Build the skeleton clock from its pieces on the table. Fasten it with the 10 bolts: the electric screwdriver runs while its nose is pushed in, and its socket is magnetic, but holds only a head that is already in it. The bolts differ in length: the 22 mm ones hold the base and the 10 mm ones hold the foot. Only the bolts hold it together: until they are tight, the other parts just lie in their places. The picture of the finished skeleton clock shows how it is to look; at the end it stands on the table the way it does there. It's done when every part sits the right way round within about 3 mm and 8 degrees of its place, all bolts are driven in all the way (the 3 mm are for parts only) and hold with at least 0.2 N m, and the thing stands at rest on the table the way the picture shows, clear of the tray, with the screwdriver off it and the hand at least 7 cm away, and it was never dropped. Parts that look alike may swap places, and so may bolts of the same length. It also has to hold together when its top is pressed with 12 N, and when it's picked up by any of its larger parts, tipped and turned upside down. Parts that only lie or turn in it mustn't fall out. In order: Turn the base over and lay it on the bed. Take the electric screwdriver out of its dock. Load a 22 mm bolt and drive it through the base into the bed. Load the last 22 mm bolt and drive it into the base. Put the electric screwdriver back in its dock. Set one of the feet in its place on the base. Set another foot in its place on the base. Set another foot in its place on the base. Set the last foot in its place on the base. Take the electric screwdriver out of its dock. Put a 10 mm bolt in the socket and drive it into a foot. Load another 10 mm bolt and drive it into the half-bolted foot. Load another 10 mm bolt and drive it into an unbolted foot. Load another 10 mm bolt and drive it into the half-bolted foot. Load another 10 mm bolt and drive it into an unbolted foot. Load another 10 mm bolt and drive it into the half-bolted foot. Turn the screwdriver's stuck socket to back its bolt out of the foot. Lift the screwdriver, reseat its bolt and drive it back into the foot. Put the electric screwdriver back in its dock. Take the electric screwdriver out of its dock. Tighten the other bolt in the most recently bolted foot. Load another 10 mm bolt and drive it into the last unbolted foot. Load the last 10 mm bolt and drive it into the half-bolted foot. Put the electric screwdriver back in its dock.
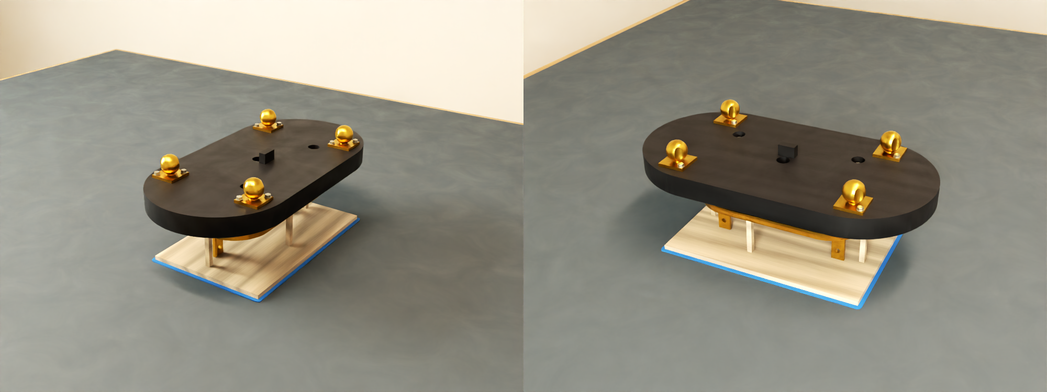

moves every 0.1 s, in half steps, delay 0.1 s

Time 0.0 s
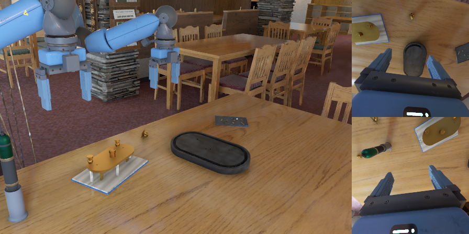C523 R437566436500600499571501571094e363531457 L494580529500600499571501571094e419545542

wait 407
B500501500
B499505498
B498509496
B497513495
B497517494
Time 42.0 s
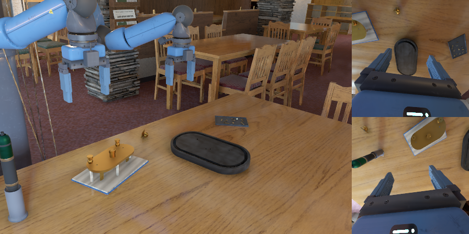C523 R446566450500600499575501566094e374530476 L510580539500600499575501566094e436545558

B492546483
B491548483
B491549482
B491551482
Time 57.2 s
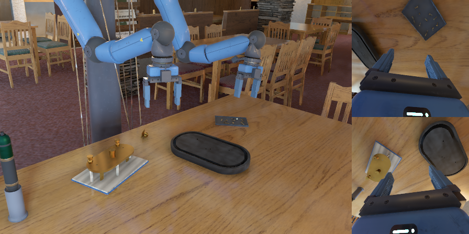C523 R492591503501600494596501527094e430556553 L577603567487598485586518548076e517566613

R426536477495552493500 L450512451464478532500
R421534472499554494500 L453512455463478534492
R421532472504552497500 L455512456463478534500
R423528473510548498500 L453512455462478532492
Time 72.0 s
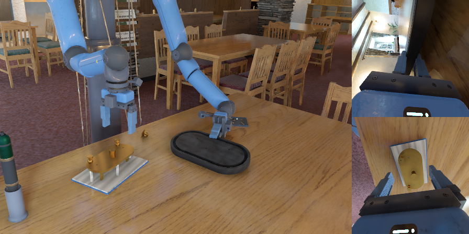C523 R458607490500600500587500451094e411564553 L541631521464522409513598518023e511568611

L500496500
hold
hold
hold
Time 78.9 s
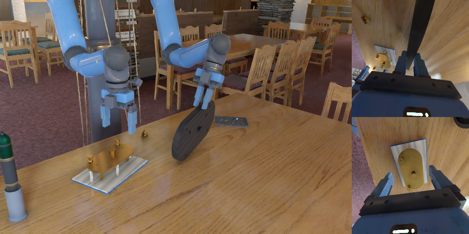C523 R458607490500600500587500451094e411564553 L526598520474593474585509449023e502567601

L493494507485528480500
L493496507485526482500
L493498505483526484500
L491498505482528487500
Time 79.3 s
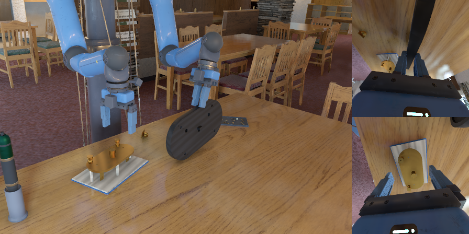C523 R458607490500600500587500451094e411564553 L525597522482593468572491432023e498569605

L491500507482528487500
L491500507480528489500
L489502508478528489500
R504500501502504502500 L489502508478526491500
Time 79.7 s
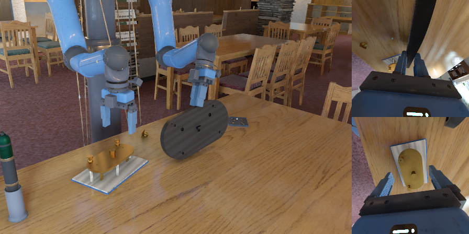C523 R458607490500600500587500451094e411564553 L523598523484590459554473421023e495571611

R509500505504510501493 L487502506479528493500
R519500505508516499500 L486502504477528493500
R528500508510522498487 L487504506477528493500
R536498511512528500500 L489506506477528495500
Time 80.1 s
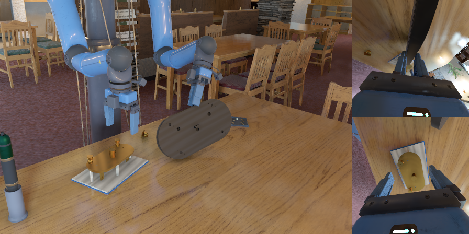C523 R461607491500600504582502443094e412563551 L521598525480583448535457417023e492573618

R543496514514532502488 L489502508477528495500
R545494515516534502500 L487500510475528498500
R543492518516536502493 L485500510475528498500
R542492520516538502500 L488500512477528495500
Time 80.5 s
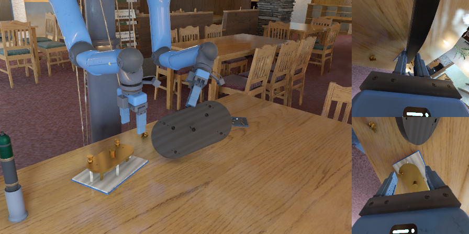C523 R470607494501599515566511426069e418559547 L518599526470574440515442420023e489574624

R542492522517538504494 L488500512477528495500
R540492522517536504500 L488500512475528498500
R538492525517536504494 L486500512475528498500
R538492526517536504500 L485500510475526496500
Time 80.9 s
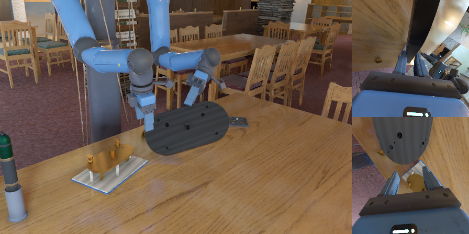C523 R479605499504596527542523412056e424554543 L515600529458564436497428430023e488574626

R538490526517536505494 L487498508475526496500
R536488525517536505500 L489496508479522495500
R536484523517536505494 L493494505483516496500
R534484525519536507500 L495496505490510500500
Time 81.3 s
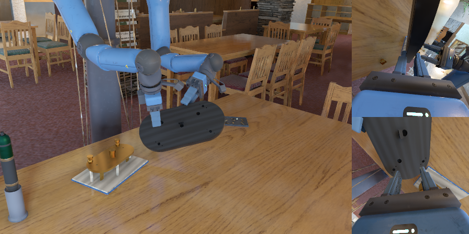C523 R488603504509592538515536408044e428550541 L513600530449556435483419444023e488574626

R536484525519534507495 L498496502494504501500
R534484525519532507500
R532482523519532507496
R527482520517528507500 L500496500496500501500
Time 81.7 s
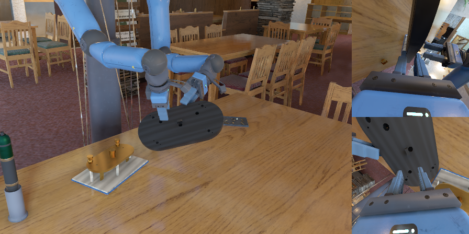C523 R496600510515587548489549414035e431547539 L513600530447555435481418446023e488574626

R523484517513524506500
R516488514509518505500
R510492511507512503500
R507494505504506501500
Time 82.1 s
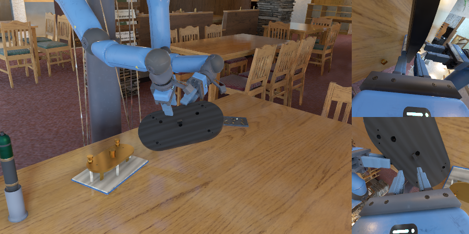C523 R500597513519583553473556422035e433545539 L513600530447555435481418446023e489574626

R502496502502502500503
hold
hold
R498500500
